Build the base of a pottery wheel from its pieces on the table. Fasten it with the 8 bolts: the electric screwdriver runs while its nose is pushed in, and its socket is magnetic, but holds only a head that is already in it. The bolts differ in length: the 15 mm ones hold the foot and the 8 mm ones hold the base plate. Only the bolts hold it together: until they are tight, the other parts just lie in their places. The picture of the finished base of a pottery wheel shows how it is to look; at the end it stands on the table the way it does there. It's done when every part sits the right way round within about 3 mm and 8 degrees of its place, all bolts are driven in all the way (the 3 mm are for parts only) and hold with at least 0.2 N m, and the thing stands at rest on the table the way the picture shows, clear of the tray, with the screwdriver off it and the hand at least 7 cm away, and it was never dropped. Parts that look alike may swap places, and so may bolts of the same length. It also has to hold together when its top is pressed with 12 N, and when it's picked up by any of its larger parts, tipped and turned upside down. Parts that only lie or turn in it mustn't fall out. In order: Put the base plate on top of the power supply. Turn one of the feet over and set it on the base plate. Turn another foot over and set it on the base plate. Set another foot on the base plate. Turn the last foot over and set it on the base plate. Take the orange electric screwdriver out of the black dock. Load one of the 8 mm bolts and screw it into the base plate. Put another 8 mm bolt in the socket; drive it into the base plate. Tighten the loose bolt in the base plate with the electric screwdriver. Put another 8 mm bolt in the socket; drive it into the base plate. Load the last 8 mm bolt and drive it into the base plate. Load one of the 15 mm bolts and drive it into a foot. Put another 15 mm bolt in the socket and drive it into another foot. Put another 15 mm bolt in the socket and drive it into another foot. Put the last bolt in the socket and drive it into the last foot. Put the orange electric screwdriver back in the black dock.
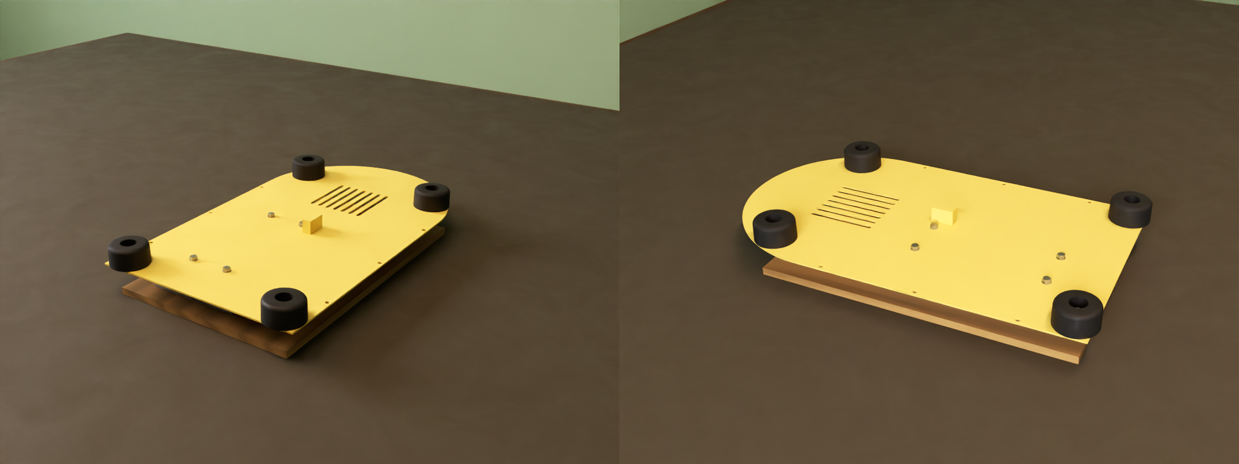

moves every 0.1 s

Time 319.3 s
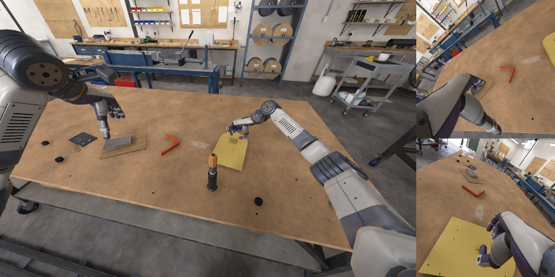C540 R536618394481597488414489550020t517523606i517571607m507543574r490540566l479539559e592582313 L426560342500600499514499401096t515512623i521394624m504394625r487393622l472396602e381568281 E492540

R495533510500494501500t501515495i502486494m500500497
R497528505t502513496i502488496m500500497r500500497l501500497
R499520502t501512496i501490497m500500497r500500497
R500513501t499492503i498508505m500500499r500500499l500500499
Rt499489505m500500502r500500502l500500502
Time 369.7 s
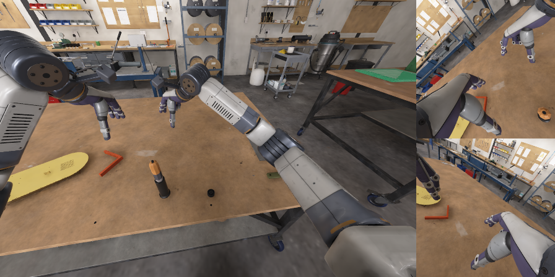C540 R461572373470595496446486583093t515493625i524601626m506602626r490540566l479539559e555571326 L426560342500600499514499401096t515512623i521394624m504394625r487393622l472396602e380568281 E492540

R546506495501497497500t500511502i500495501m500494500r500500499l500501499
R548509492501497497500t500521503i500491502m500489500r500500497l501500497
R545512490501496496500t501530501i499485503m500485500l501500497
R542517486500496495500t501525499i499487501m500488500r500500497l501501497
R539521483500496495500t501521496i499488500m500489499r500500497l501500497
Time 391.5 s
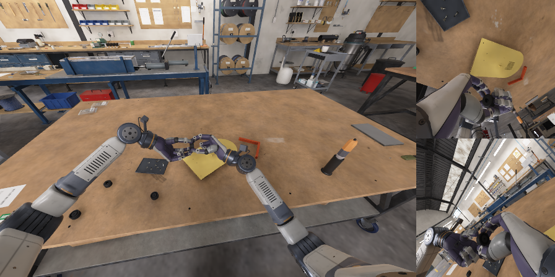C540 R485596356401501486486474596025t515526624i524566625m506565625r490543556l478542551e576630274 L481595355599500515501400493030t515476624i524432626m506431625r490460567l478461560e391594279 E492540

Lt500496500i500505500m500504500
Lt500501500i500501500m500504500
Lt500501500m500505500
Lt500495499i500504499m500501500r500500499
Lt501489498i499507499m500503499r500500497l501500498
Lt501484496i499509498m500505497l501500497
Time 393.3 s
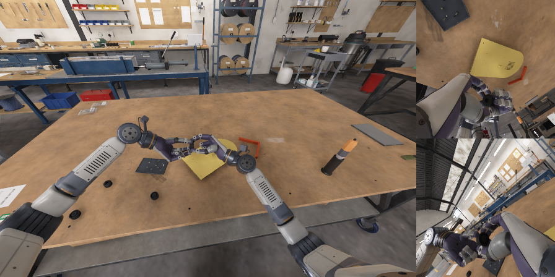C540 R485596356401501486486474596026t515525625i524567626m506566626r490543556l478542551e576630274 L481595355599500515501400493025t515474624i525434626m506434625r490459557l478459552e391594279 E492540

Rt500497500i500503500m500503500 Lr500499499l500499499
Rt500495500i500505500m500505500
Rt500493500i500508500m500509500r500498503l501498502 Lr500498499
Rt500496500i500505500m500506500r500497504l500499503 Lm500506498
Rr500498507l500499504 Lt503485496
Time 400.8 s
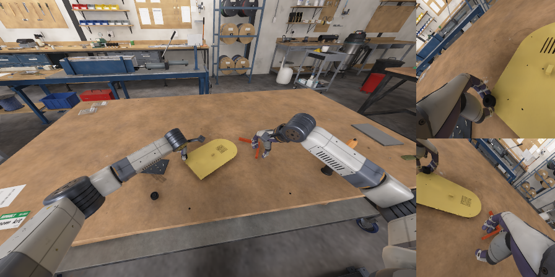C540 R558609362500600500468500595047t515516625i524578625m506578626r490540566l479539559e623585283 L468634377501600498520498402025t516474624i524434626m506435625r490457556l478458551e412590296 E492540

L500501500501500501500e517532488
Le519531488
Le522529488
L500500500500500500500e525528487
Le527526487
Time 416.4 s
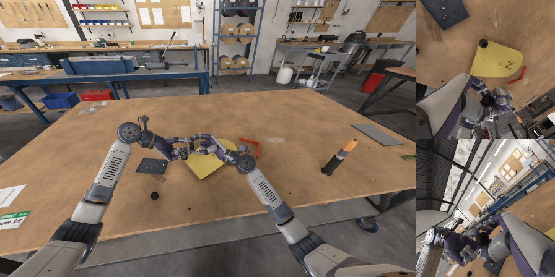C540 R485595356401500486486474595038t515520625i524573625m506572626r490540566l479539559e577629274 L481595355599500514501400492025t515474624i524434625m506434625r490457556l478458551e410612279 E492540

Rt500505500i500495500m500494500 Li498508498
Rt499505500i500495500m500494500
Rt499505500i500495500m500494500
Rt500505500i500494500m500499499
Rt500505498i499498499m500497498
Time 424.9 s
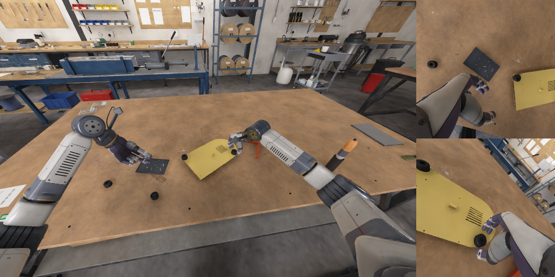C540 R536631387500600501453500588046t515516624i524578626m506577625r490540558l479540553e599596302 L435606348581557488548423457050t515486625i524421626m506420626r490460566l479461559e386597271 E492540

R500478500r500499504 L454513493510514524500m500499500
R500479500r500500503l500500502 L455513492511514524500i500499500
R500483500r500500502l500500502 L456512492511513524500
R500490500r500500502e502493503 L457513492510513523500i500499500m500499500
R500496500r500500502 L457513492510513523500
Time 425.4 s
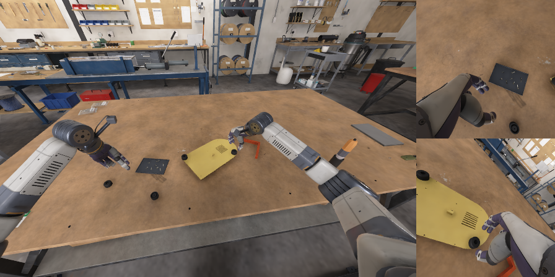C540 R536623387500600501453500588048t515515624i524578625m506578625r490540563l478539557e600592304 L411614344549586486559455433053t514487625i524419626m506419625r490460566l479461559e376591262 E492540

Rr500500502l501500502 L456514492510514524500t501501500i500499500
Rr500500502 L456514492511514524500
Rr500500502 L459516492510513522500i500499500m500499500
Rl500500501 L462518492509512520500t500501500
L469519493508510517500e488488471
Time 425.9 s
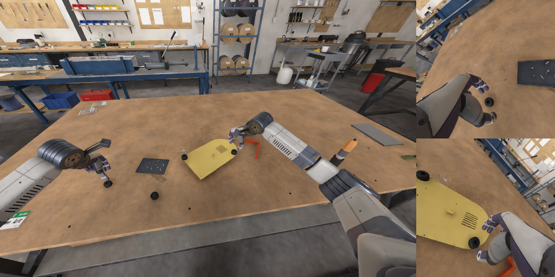C540 R536622387500600501453500588048t515515624i524578625m506578625r490540566l479539559e600592304 L389623340511599495552490415055t515488625i524418626m506418625r490460566l479461559e367586246 E492540

L477520495506507513500
L486519497504504508500
L494516499502502504500
L498510500
L500505500
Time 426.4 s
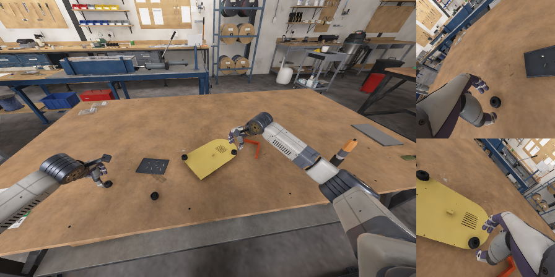C540 R536623387500600501453500588048t515515624i524578625m506578625r490540566l479539559e600592304 L384630339500600499548499412055t515488625i524418626m506418625r490460566l479461559e365584240 E492540

hold
hold
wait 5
L499502501t500499500i500501500m500501500
L499506502
L498512502t500498500
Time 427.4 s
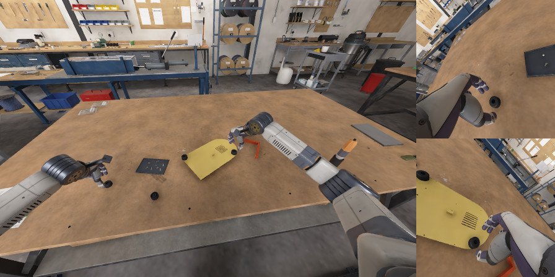C540 R536623387500600501453500588048t515515624i524578625m506578625r490540566l479539559e600592304 L383632340500600499548499412054t515488625i524419626m506419625r490460566l479461559e366585240 E492540

L498518503t500493499i500503499m500503499r500499499l500500499
L497521503t500488499i500505500m500506499r500500497l500500497
L498519502t501486498i500507499m500507498
L500515501t500503500i500500501m500500501r500500501l500500501
L500509500i500498500r500500502l500500502
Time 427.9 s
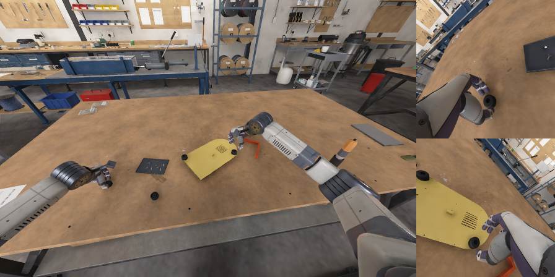C540 R536623387500600501453500588048t515515624i524578625m506578625r490540566l479539559e600592304 L383641341500600499548499412040t516479624i524424626m506424625r490460564l479461558e367588240 E492540

L500505500t499509501
Lr500500501l500500501
hold
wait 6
Lt500494500i500505500m500506499
hold
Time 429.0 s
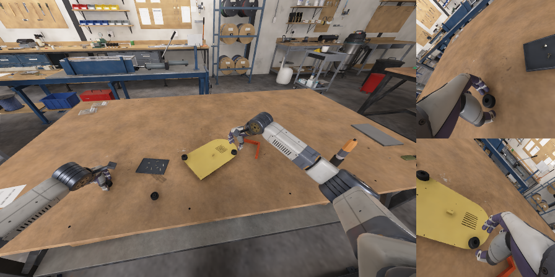C540 R536623387500600501453500588048t515515624i524578625m506578625r490540566l479539559e600592304 L383641341500600499548499412043t515483624i524424625m506424625r490460566l479461559e367589240 E492540

L499500501i500505500m500505500
Lt500496500i500505500m500504500
Lt500496500i500505500m500504500
Li500505500m500505500
Lt500496500i500505500m500505500
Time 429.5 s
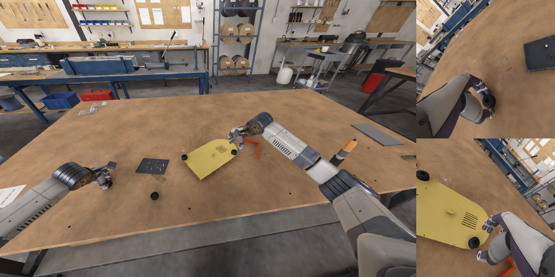C540 R536623387500600501453500588048t515515624i524578625m506578625r490540566l479539559e600592304 L382641341500600499548499412030t515477624i524432625m506432625r490460566l479461559e367589240 E492540

Lt500496500i500505500m500504500
Lt500499500i500501500m500505500
Lt500501500m500502500
Lt500494499i500503499m500502499
Lt501487497i499506498m500503498r500500497l500500498
Lt501483496i499508498m500505498l501500497
Lm500506498r500500497
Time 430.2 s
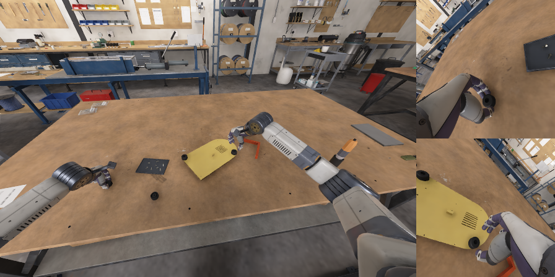C540 R536623387500600501453500588048t515515624i524578625m506578625r490540566l479539559e600592304 L382641341500600499548499412025t515474624i524434625m506435625r490460563l479461557e367589240 E492540

Lr500500497l501499497
Lt502486497i499508498r500500497
Lr500500497l500500498
Lr500500497l500500498
Ll500500498
Lr500499497l500499498
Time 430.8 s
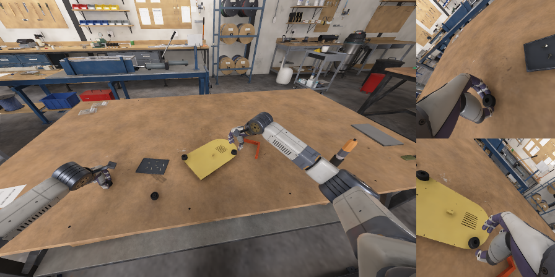C540 R536623387500600501453500588048t515515624i524578625m506578625r490540566l479539559e600592304 L382641341500600499548499412025t515474624i524434625m506435625r490460559l479460553e367589240 E492540

Ll500499498
hold
Lr499499499l500499499
hold
L500499500r499498499
L500497500
L500491500
L500484499
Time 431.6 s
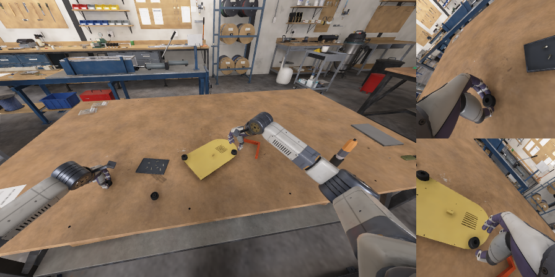C540 R536623387500600501453500588048t515515624i524578625m506578625r490540566l479539559e600592304 L382640341500600499548499413025t515474624i524434625m506435625r490458556l478458551e367588240 E492540

L503477500
L506472500500501500500
L514472501500502500500
L523476502500503500500
L535483503500505500500
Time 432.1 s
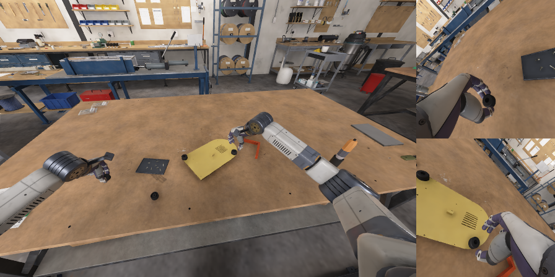C540 R536623387500600501453500588048t515515624i524578625m506578625r490540566l479539559e600592304 L388628341500600500546500411025t515474624i524434625m506435625r490457556l478458551e367586242 E492540

L543491504500506500500
L549496504500507500500e511512522
L551498504500507500500
L553498503499507499500
L552498503499507499500
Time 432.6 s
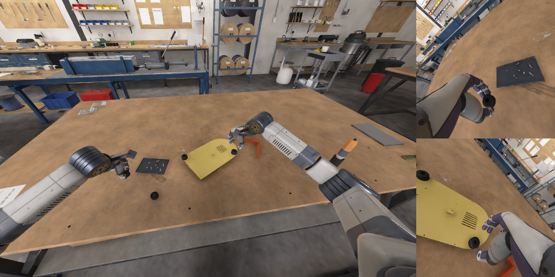C540 R536622387500600501453500588048t515515624i524578625m506578625r490540566l479539559e600591304 L411624343500600500536499407025t515474624i524434625m506435625r490457556l478458551e372592253 E492540

L552497503500507500500
L552498503500507500500
L553497503500507500500
L552497503500507500500e524509528
L552497503500507500500
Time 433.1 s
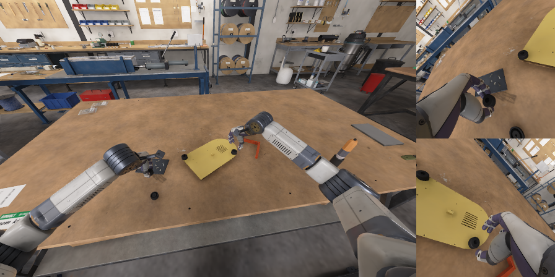C540 R536622387500600501453500588048t515515624i524578625m506578625r490540566l479539559e600591304 L437623344500600499524499403025t515474624i524434625m506435625r490457556l478458551e384599266 E492540

L552497503500507500500
L553498503500507499500
L553498504500507499500
L552498504500507500500
L552498503500508500500e533501526
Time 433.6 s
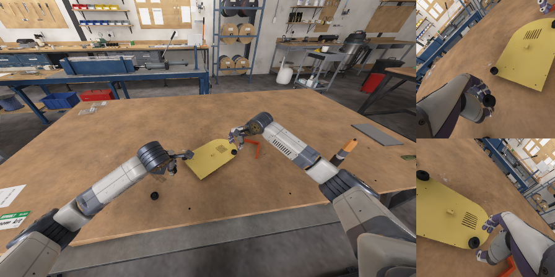C540 R536623387500600501453500588048t515515624i524578625m506578625r490540566l479539559e600592304 L463622346500600499512499401025t515474624i524434625m506435625r490457556l478458551e400603280 E492540

L551498503500507500500i498509498
L550499502500507500500
L545501502500506500500
L537504502500505499500
L526505502500504499500
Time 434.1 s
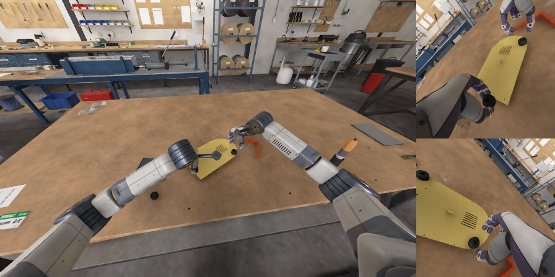C540 R536622387500600501453500588048t515515624i524578625m506578625r490540566l479539559e600591304 L486622347500600499501499400025t515474624i524434626m506435625r490457556l478458551e416603290 E492540

L516506501
L508504501
L503502500
hold
hold
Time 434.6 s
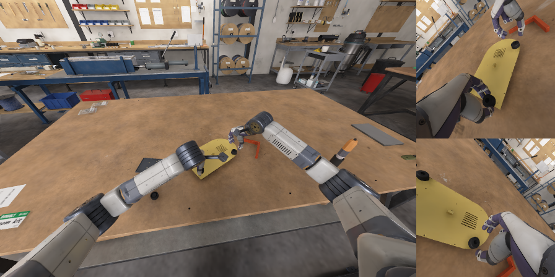C540 R536622387500600501453500588048t515515624i524578625m506578625r490540566l479539559e600591304 L491624348500600499499499400025t515474624i524434626m506435625r490457556l478458551e419604290 E492540

L499500500
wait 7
L500502500
L500506501
L501513501
L501518501
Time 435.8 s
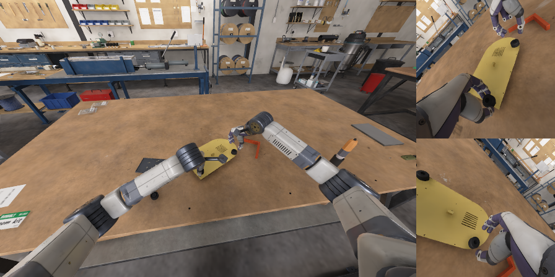C540 R536622387500600501453500588048t515515624i524578625m506578625r490540566l479539559e600591304 L491627348501600499499499400025t515474624i524434626m506435625r490457556l478458551e419605290 E492540

L500520501
L500516501e497503496
L500512501
L500507500
L500504500
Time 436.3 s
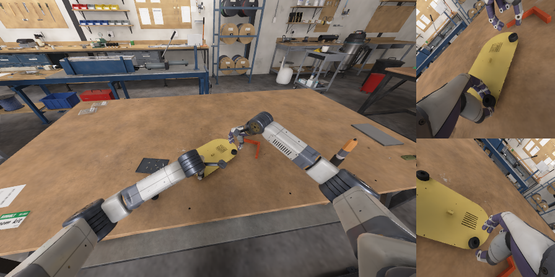C540 R536622387500600501453500588048t515515624i524578625m506578625r490540566l479539559e600591304 L491634348500600499499499400025t515474624i524434626m506435625r490457556l478458551e418607288 E492540

hold
L500500500
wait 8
Lt501488497i499507498m500505498
Lt501495499i500503499m500502499
Lt500501500i500499500m500499500
Lt500503500i500497500m500497500
L500499500t500501500i500499500m500499500
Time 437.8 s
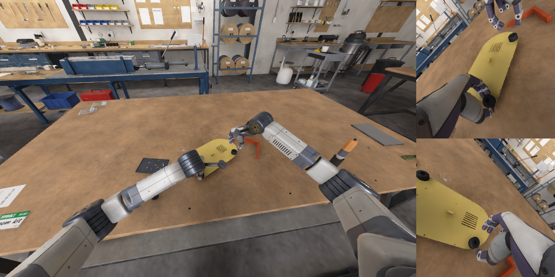C540 R536622387500600501453500588048t515515624i524578625m506578625r490540566l479539559e600591304 L491634348501600499499499400028t515476624i524432626m506433625r490457556l478458551e418607287 E492540

L500494500t500502500i500498500m500498500
L499489500t500506500i500493500m500493500r500501501l500501501
L497482499500501500500t500508500i500490500m500489500r501503503l501502503
L493478497500503500500t500502500i500497500m500496500r500502506l501502505
L485478493500506500500t500504500i500496500m500495500r500501504l500501503
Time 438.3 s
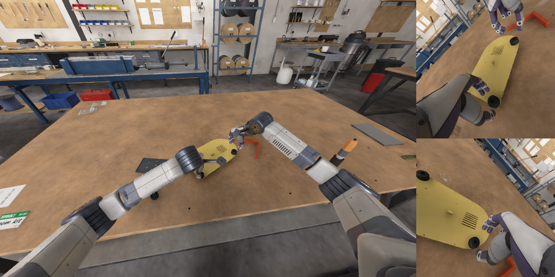C540 R536622387500600501453500588048t515515624i524578625m506578625r490540566l479539559e600591304 L490627348501600499498499400044t515483624i524424626m506424625r490460559l479460554e417605289 E492540

L476482489500509500500r500500503l500500502
L465490484500513500500t500504500i500496500m500496500r500500502l500500502
L456496480500517500500r500500502e447491472
L452500478500519500500t500502500i500498500m500498500r500500502
L450500478500519500500t500502500i500498500m500498500r500500502l500500502
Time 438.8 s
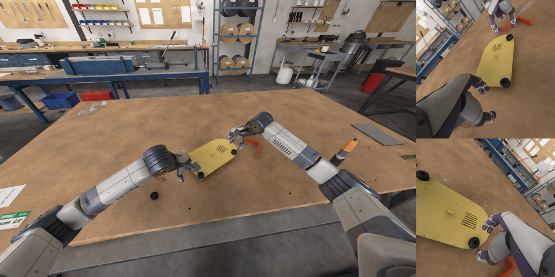C540 R536622387500600501453500588048t515515624i524578625m506578625r490540566l479539559e600592304 L472623340500600500474500403050t515486624i524421626m506421625r490460563l478461557e396601279 E492540

L451501477500519500500m500498500r500500502
L451501477500519500500t500502500i500498500m500498500r500500502
L454504478500518500500l501500501
L458507480500516500500
L466511485499512500500
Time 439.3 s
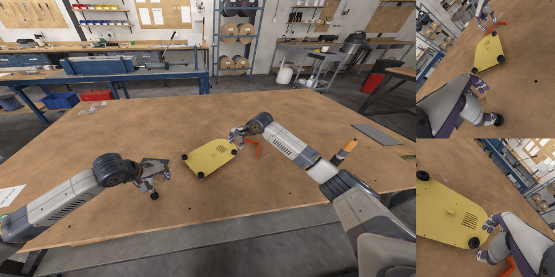C540 R536622387500600501453500588048t515515624i524578625m506578625r490540566l479539559e600592304 L449624329500600500446500416055t515488625i524418626m506418625r490460566l479461559e373591256 E492540

L476514489499509500500
L486514494500505500500
L493512497
L498507499500501500500
L500504500
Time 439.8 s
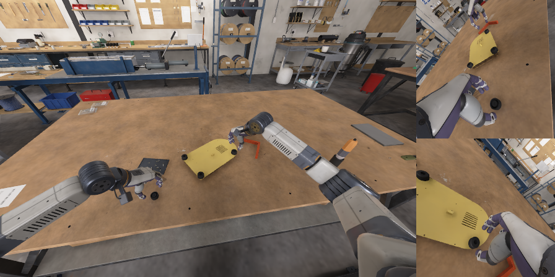C540 R536622387500600501453500588048t515515624i524578625m506578625r490540566l479539559e600592304 L442630325500600500438500421055t515488625i524418626m506418625r490460566l479461559e369588248 E492540

hold
hold
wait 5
Lt500498500i500501500m500501500
L500505500t500499500
L500510501
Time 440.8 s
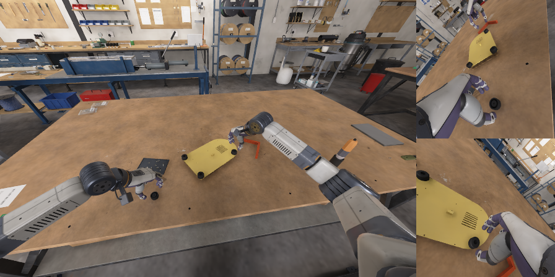C540 R536622387500600501453500588048t515515624i524578625m506578625r490540566l479539559e600591304 L442631326500600500438500421053t515487625i524419626m506419625r490460566l479461559e369588248 E492540

L499517501t500495500i500503500m500502500r500500499
L499521501t501490499i499505499m500504499r500500497l500500498
L499521501t501486498i499507499m500506499l500500497
L499516501t501487498i499507499m500507499r500500497
L500511501t499506501i501498501m500499501r500500502l500500502
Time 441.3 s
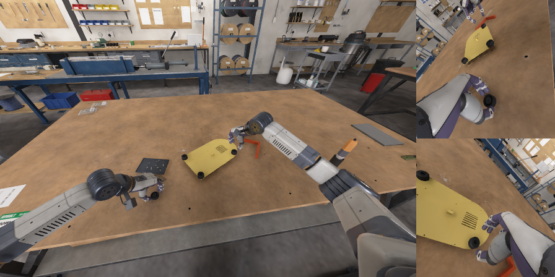C540 R536622387500600501453500588048t515515624i524578625m506578625r490540566l479539559e600592304 L442640326500600500438500421032t516474623i523427625m506426624r490460563l479461557e370592247 E492540

L500506500t499511501i501496501r500500502l500500502
L500503500t499511501
Lr500500501l500500501
Lt500501500
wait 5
Lt500495500i500506500m500505500
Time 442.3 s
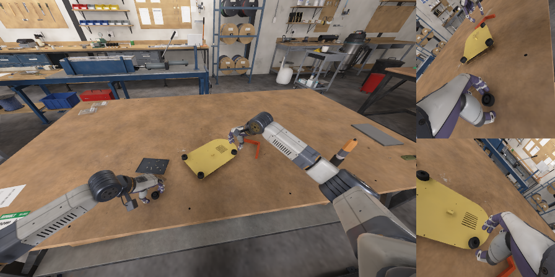C540 R536622387500600501453500588048t515515624i524578625m506578625r490540566l479539559e600592304 L442641326500600500438500421048t515485624i524422626m506422625r490460566l479461559e371592247 E492540

hold
Lt500495500i500506500m500505500
Lt500496500i500506500m500505500
Lt500496500i500506500m500505500
Lt500496500i500506500m500505500
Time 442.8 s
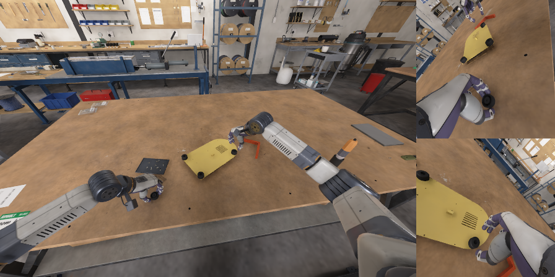C540 R536622387500600501453500588048t515515624i524578625m506578625r490540566l479539559e600592304 L442641326500600500438500421031t515478624i524432626m506431625r490460566l479461559e371592247 E492540

Lt500496500i500506500m500505500
Lt500496500i500506500m500505500
Lt500501500i500501499m500505500
Lm500503500
Lt501493499i499505499m500502499
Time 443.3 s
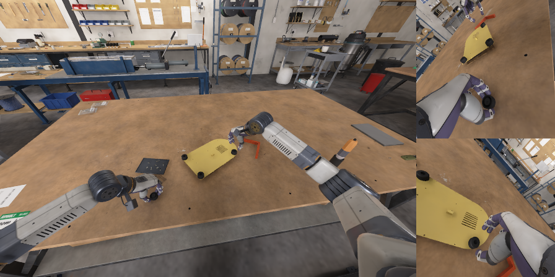C540 R536622387500600501453500588048t515515624i524578625m506578625r490540566l479539559e600592304 L442641326500600500438500421028t515479625i524435625m506436626r490460566l479461559e371592247 E492540

Lt501485497i499508498m500503498r500499498l500500498
Lt502482496i499510498m500505497r500500497
Ll501500497
Lm500506498r500500497
Li498510497r500500497l501499498
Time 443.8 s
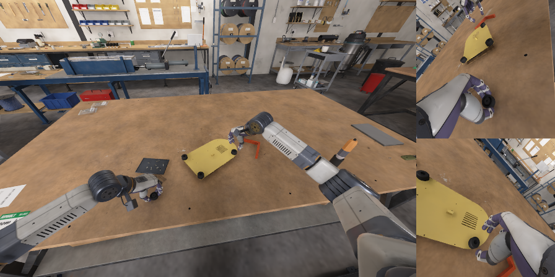C540 R536622387500600501453500588048t515515624i524578625m506578625r490540566l479539559e600592304 L442641326500600500438500421025t514476624i525436626m506436625r490460562l479461556e371592247 E492540

Ll500500498
Lr500500497l500500498
Ll500500498
R499499500499501501500 L500499500r500499497l500499498
R497498499497503502500 L500497500l500499498
R495496497493506504500i500501500 L500492500l500499498
